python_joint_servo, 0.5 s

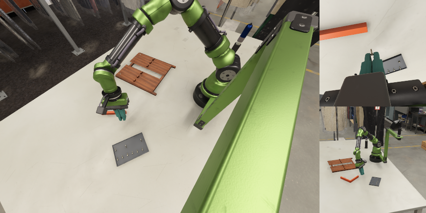R joints -20 45 40 90 -28 58 90, 278 394 60, -22 23 -95, -75 -66 1, 6. Camera 19 448 528, 28 -38 -88, -80 -59 0
arm.servo_j([-0.341, 0.792, 0.697, 1.578, -0.482, 1.015, 1.576])
arm.gripper.move(0.006)

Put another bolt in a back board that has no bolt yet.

arm.servo_j([0.072, 0.914, 0.827, 1.526, -0.293, 1.029, 1.326])
arm.gripper.move(0.000)
